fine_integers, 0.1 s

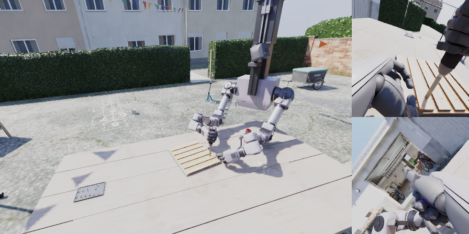R 605 11 209, -45 89 0, 89 45 3, 0, tips 65 96 80, 21 36 68, 5 32 63, -11 31 62, -28 43 73. L 636 20 61, -18 -79 -59, -97 24 -2, 3, tips 16 -34 109, 22 -59 110, 5 -43 74, -11 -40 66, -27 -38 59. Base. Camera 1437 419 734, -66 -63 -41, -68 73 -5
60544,1081,20948,-8369,-14077,-8824,0,6503,9550,7980,2099,3608,6826,500,3204,6323,-1055,3086,6210,-2789,4288,7272,63567,1955,6054,14185,-18237,7373,271,1581,-3369,10870,2200,-5948,10958,500,-4332,7404,-1134,-4043,6584,-2706,-3765,5905,0,0,0

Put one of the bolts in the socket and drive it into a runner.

60570,941,20762,-8319,-14004,-8835,0,6442,9583,7985,2099,3817,6342,500,3613,5748,-1056,3295,5820,-2829,4382,7144,63509,1951,6028,14191,-18233,7359,274,1589,-3375,10869,2185,-5962,10966,500,-4333,7415,-1138,-4042,6593,-2746,-3817,5859,9,1,-1
